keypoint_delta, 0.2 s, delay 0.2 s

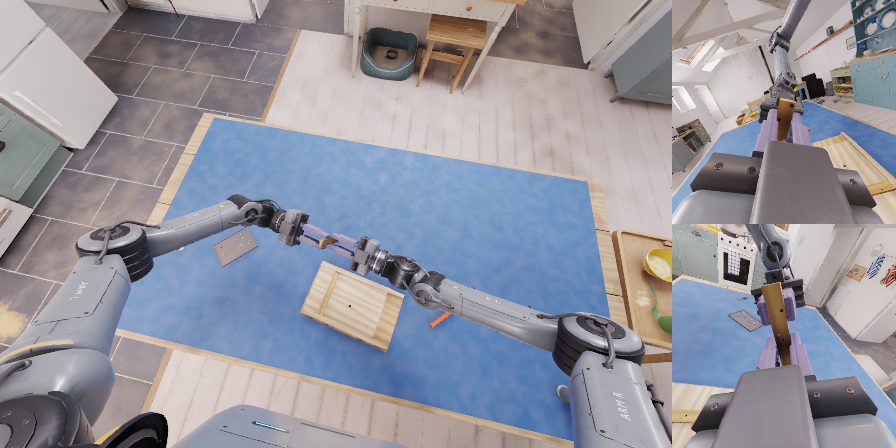R -4 699 218, -87 17 46, 33 -49 80, 20. L -37 662 209, 87 -18 -46, -32 50 -80, 20. Base. Camera 932, 0 93 36, 100 0 0

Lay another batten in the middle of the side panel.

R500500500507490516494510484 L499501500495508487505492513
